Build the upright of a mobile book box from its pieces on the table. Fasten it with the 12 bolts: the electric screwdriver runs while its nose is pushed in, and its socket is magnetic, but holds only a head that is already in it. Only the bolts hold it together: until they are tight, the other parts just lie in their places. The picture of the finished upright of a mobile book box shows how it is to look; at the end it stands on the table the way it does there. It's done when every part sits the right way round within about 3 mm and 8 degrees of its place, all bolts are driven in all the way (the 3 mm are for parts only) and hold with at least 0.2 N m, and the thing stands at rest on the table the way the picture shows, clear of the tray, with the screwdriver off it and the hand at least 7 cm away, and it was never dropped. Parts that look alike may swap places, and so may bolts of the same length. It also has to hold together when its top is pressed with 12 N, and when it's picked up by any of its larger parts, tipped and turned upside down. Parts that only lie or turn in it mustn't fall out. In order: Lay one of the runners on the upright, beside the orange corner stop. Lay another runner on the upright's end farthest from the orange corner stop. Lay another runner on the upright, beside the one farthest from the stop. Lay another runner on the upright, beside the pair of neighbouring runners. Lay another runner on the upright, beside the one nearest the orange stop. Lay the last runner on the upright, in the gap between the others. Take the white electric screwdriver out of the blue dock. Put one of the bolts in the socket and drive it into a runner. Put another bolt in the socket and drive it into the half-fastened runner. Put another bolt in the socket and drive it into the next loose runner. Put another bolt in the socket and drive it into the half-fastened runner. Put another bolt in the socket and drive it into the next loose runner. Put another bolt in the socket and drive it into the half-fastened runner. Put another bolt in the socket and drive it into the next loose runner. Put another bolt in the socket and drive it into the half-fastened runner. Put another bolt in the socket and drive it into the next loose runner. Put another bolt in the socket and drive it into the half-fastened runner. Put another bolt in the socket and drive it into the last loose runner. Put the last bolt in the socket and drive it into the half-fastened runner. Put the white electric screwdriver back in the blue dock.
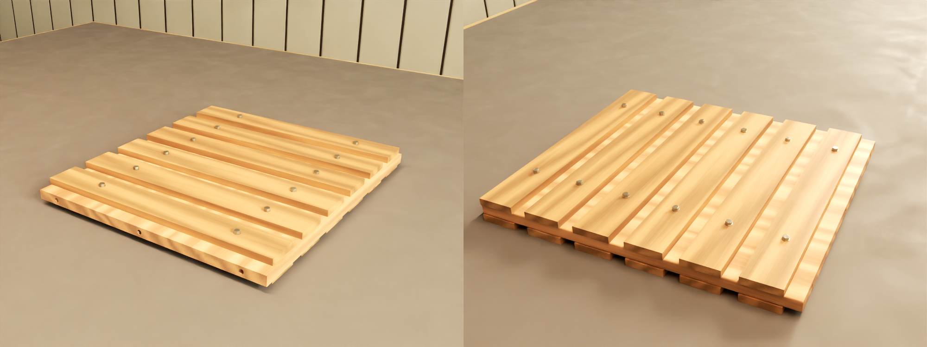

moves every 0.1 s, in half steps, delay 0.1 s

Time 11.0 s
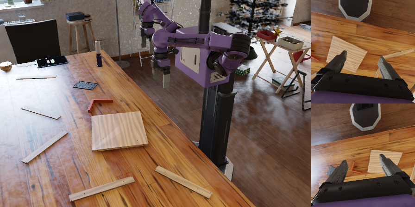C531 R487657658499600501545501410094e484608742 L504669581501600501544500410094e584612553

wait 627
L501500498500500500497
R497504501498504495500 L504506491500494500500
R494510500496510488496 L507514479500486500492
R487520499493518475500 L510526461500472500500
R479530498489526465495 L510536444500460500490
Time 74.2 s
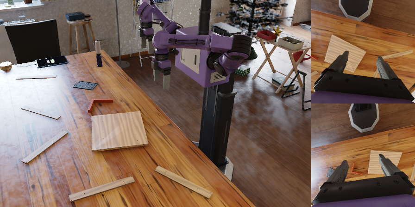C531 R486659658506600499540497408090e483610743 L505671578501600501550500414084e585613551

R475540498484534454500 L514548426500446500500
R469546496481540447496 L517554412500438500490
R467550495480542444500 L523558403500434500500
R466548492481544442497 L527560399500432500500
R466548492481544442500 L527564399498432499500
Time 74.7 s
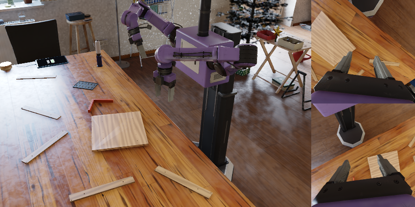C531 R480669657540589479507475403078e475626751 L509682559500600502583501444064e593622546

R464546492481544442496 L524568402498430499500
R462544493481544442500 L523568403498432499500
R456542490479544441496 L524568402498430499503
R457542489479544441500 L527564399498432499500
R457542489481544442496 L530562398498432499496
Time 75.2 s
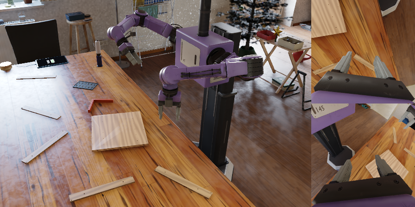C531 R471679655564556447458468415066e474642759 L515698535500600502600500499067e598632542

R456542490481544442500 L530564398498432499500
R453542493481544442496 L528568397498430499500
R450542496479544441500 L525568398500430500500
R447542497480544444497 L525568402500432500500
R451540497482540449500 L524564406498434499500
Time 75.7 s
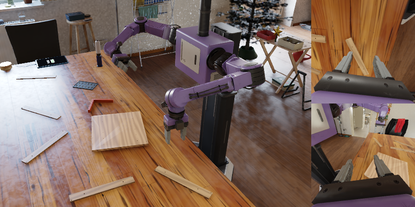C531 R462687653560522423425482436059e475653763 L521711515500600502590499545062e599639540

R460534498484534454500e507546509 L524560410497436501500
R468528500487526464500 L521556418497442501500e479516493
R476520501492520473500e514556514 L518554430497450501500
R484510502494514484500 L512546451497464501500
R493508501497508492503 L507542473498478499500
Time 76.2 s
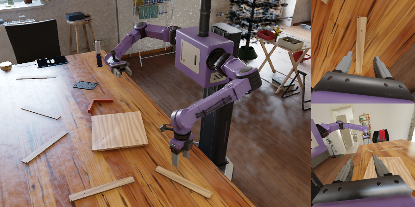C531 R455693653547501412412499453059e477664765 L525724498500600501564499577062e595644538

R497500501 L503526488
hold
R502500501500500500496
L498500499
hold
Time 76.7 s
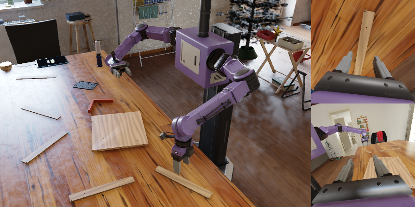C531 R455693653545500411411500455058e477665766 L526728497500600501560500580062e593645538

hold
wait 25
L503504497500500500503
L510514491
L518530484500500500496
L529546473
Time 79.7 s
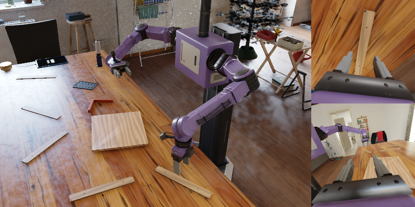C531 R455693653546500411411500454058e477665766 L527730495500600501561500580062e593646538

L533556468500500500494
L532560470
L524554478499500502497
L517544485
L510536491499500502497
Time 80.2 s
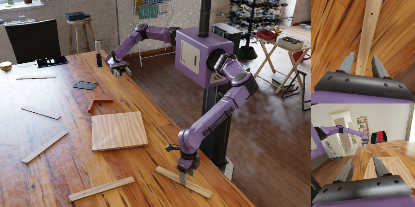C531 R455693653546500411411500454058e477665766 L533742490499600501561500580053e592650537

L506530496
L502524501
L500514500
hold
hold
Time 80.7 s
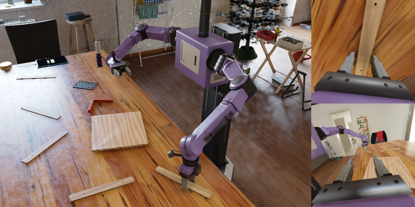C531 R455693653546500411411500454058e477665766 L533746489499600501561500580050e591652537

L500500500500500500497
hold
L500500500500500500496
hold
L500500500500500500460
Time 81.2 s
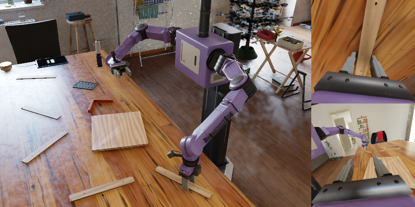C531 R455694653546500411411500454058e477665766 L533746489499600501561500580044e591652537

L500500500500500500460
L500500500500500500490
L500500500500500500490
L500500500500500500490
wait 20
L500496500
L500482500
L500464500
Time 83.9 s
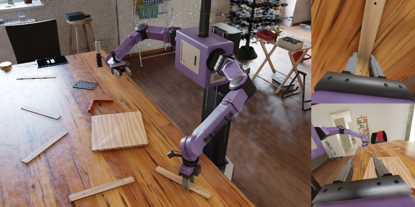C531 R455694653546500411411500454058e477665766 L533746489499600501561500579036e591652537

L500436500
L500414504
L496396516506500502500
L487394536510502506500
L470404566518506514500
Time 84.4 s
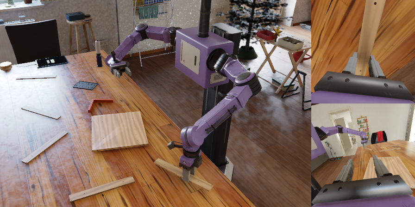C531 R455693653546500411411500454058e477665766 L533730490498600502561500579036e599648538

L457424593525508519500
L447446612531510524500
L441464621533510525500
L440474624534510527500
L441478625534510527500
